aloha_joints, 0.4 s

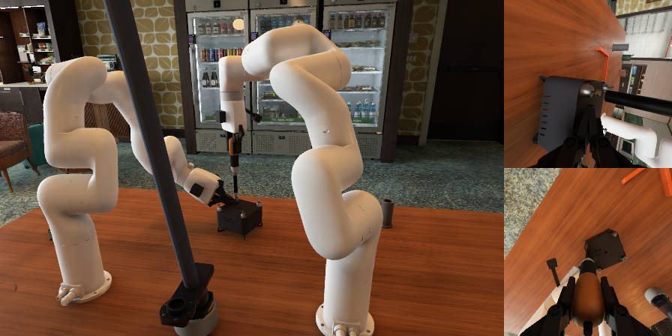R joints 60 21 -26 83 10 80 -99, 494 31 283, -3 -1 -100, -74 -68 3, 34. L joints -11 18 26 135 82 54 -57, 449 52 99, -4 -89 -46, -2 -46 89, 4. Camera -569 -264 582, 92 20 -33, 21 -98 -2
[-0.184, 0.320, 0.446, 2.355, 1.424, 0.934, -0.989, 0.04, 1.046, 0.360, -0.451, 1.448, 0.168, 1.403, -1.726, 0.38]

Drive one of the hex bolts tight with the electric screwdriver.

[-0.180, 0.325, 0.446, 2.357, 1.427, 0.925, -0.993, 0.06, 1.048, 0.380, -0.464, 1.421, 0.179, 1.424, -1.596, 0.00]
